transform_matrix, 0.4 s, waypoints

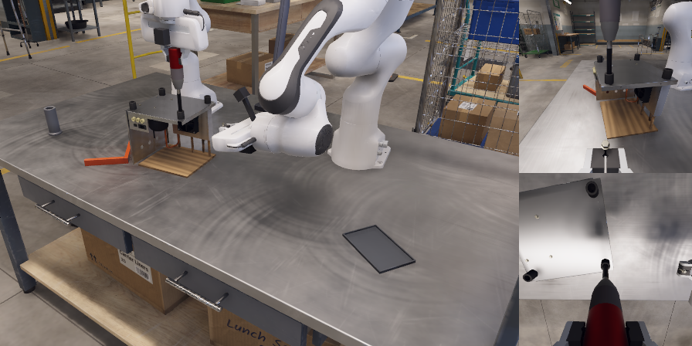R 450 3 1111, 0 -1 -100, 0 100 -1, 34. L 459 172 958, 0 -99 -16, -100 0 -1, 2. Camera 1266 853 1408, -71 -51 -48, -58 81 0
right matrix: -1.000 -0.004 -0.004 0.450 -0.004 1.000 -0.007 0.003 0.004 -0.007 -1.000 1.111; gripper: 0.034
left matrix: -0.006 -1.000 -0.001 0.459 -0.155 0.002 -0.988 0.172 0.988 -0.006 -0.155 0.958; gripper: 0.002

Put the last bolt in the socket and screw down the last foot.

right matrix: -1.000 -0.004 -0.006 0.449 -0.004 1.000 -0.006 0.004 0.006 -0.006 -1.000 1.147; gripper: 0.000
left matrix: -0.007 -1.000 -0.001 0.459 -0.155 0.002 -0.988 0.172 0.988 -0.007 -0.155 0.958; gripper: 0.000
